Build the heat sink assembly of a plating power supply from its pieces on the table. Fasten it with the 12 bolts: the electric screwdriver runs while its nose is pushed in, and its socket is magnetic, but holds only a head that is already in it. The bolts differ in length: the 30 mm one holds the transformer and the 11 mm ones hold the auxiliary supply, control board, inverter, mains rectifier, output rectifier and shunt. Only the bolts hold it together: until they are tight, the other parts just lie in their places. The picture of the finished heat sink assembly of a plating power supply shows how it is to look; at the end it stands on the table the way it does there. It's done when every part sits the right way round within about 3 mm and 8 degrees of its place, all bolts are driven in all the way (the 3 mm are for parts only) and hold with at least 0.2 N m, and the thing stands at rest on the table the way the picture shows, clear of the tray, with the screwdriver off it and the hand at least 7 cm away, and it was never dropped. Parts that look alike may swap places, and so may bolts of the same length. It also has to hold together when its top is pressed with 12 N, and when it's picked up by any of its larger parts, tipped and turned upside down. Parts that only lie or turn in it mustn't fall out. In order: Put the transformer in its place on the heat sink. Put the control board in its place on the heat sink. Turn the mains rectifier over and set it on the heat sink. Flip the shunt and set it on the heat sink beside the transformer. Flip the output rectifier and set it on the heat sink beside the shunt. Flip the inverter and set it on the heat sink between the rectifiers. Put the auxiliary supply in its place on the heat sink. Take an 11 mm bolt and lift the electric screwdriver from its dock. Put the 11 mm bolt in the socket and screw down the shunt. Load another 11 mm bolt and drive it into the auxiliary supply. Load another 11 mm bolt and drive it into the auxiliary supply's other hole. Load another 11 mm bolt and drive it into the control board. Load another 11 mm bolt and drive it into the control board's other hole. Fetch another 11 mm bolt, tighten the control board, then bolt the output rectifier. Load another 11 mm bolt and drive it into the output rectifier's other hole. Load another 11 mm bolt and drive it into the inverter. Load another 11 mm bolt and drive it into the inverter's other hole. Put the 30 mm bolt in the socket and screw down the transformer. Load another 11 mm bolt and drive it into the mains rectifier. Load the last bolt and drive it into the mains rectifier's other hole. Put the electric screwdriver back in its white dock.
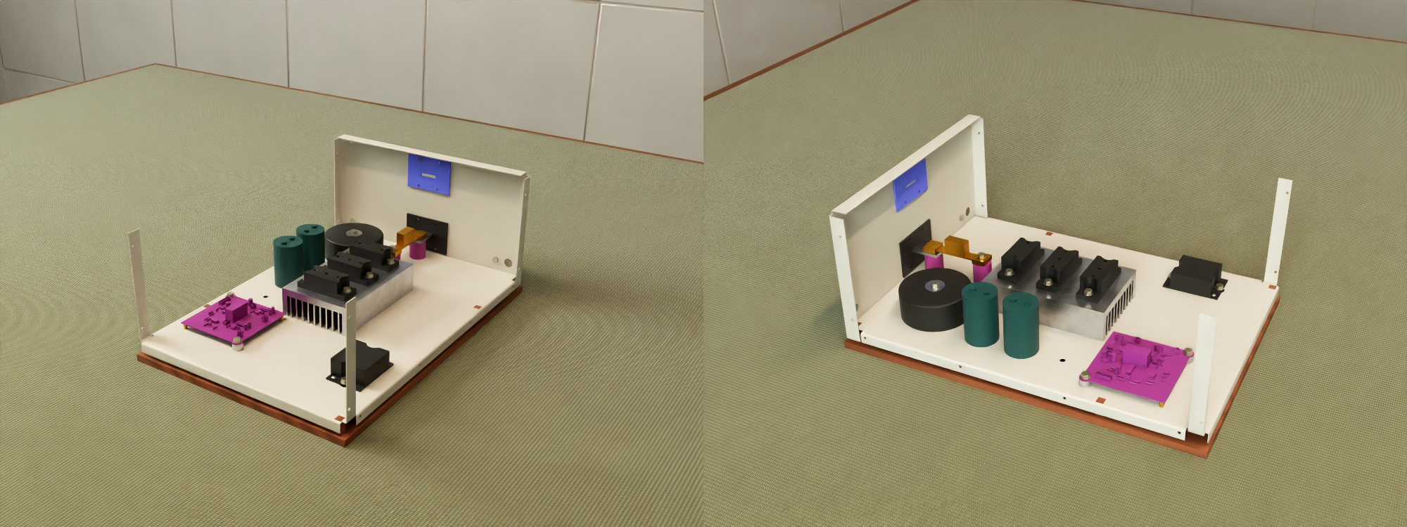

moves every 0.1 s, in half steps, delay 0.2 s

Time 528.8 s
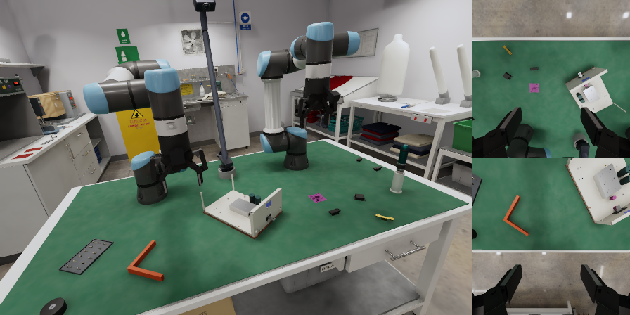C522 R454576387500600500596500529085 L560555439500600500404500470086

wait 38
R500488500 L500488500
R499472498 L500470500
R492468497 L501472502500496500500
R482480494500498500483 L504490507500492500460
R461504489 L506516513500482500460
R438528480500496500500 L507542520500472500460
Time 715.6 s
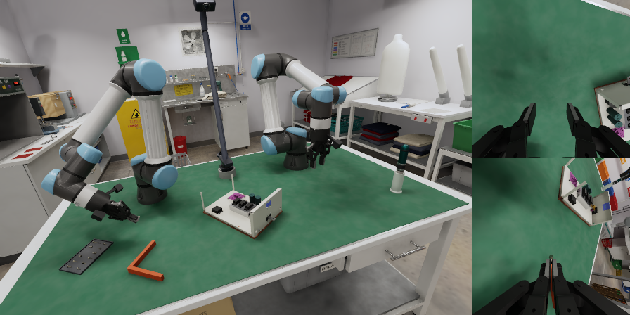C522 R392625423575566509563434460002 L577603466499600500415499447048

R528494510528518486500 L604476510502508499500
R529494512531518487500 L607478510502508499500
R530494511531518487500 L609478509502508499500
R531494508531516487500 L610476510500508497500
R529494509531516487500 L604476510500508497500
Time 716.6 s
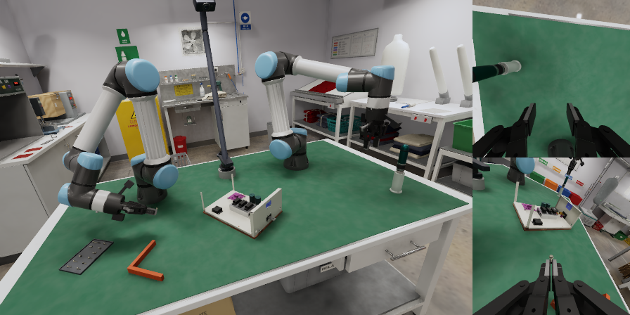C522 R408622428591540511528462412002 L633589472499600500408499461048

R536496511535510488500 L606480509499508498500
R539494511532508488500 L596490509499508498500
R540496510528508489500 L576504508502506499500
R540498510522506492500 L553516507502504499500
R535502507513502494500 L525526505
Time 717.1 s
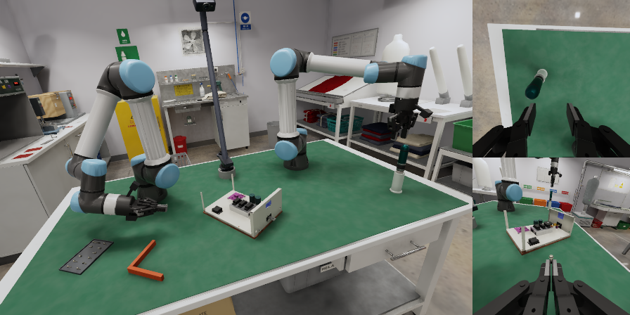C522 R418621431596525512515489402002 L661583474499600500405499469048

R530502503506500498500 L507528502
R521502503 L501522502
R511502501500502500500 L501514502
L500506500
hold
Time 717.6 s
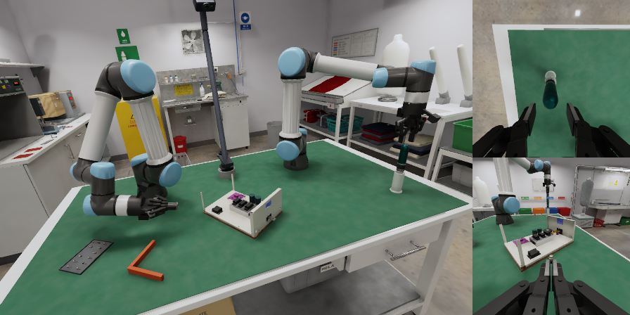C522 R427621433597519513513500401002 L669589475499600501405499470048

R500500500
hold
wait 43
L501520502
L501548502
L501560502
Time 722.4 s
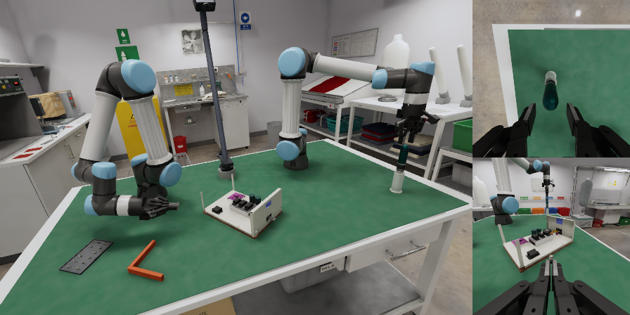C522 R428621433597519512512500401002 L669590475500600500405500470048

L501550502
L500538500
L500524500
L500516500
L500510500499500498460
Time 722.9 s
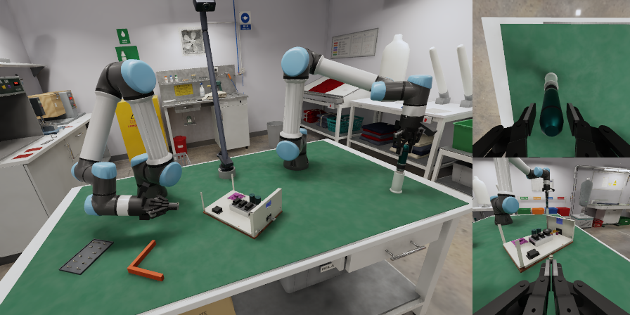C522 R428621433597519512512500401002 L669602476499600500405500470048

L500506500500500500460
L500502500500500500460
L500502500500500500490
L500502500500500500490
L500502500500500500490
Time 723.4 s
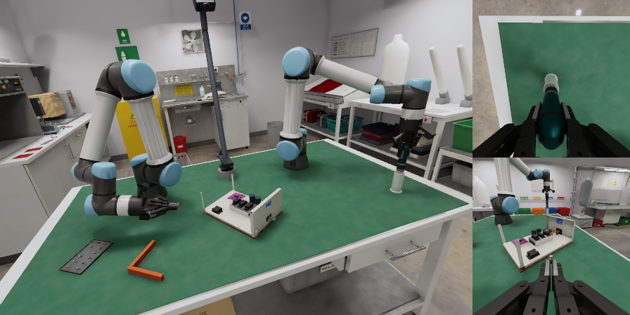C522 R428621433597519512512500401002 L669604476500600500405500470030

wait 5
L500492500
L500482500
L500468500
L500458500
L500466500
L500486500
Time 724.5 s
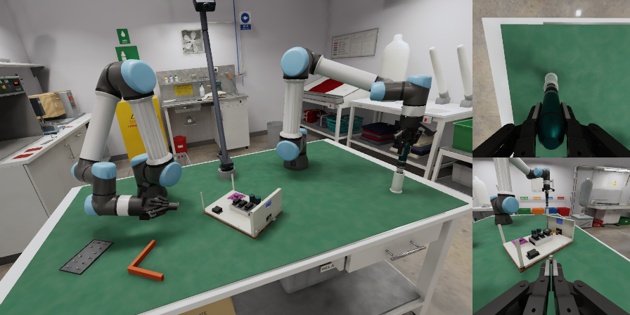C522 R428621433597519512512500401002 L669600476500600500405500470030

hold
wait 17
L500490500
L500470500
L500444500
L500420500
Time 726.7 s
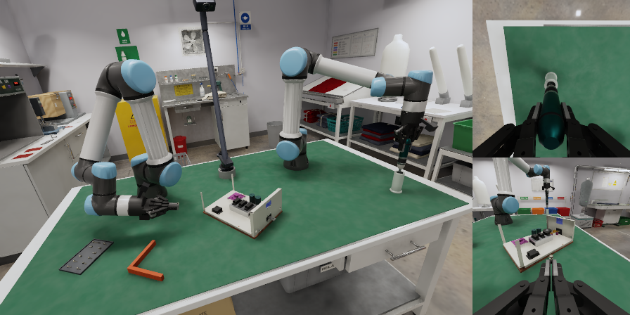C522 R428621433597519512512500401002 L669597476500600500405500470030

L497410500
L487424498
L471444494
L443458489500496500500
L417468484500494500500
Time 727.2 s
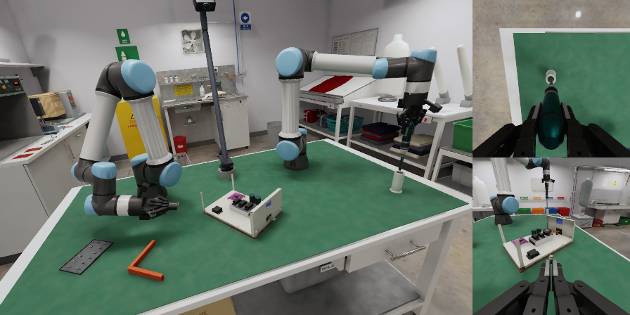C522 R428621433597519512512500401002 L668578475500600500405500470030

L402480482500492500500
L398488480498492501500
L395492480500494503500
L394494481501494502500
L394494481500492500500
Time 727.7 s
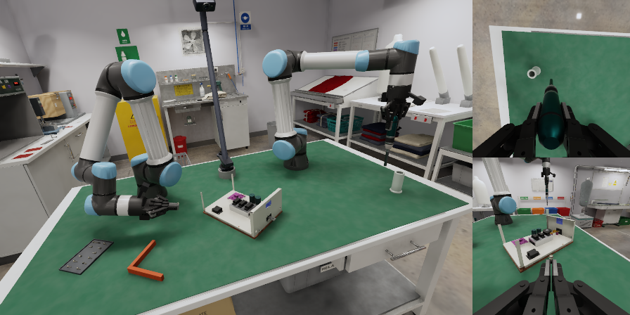C522 R428621433597519512512500401002 L646570471501600500406501465030

L396492481498492501500
L396494481500494503500
L395494480498494501500
L398494480498492501500
L395492480498492501500
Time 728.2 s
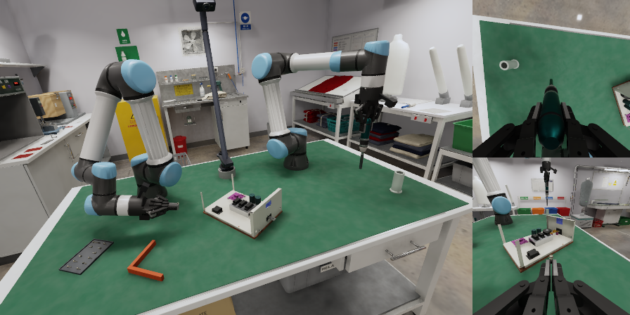C522 R428621433597519512512500401002 L617569466500600501409501459030

L398494480500494503500
L395492480500494503500
L396492481500492500500
L396494481500492500500
L395496480500494503500
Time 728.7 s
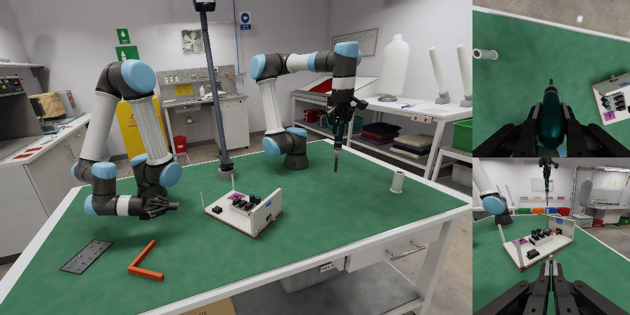C522 R428621433597519512512500401002 L589568461500600500412500453030

L394494478500494503500
L398492480498492501500
L398494480500492503500
L395494480500494503500
L395496480500494503500
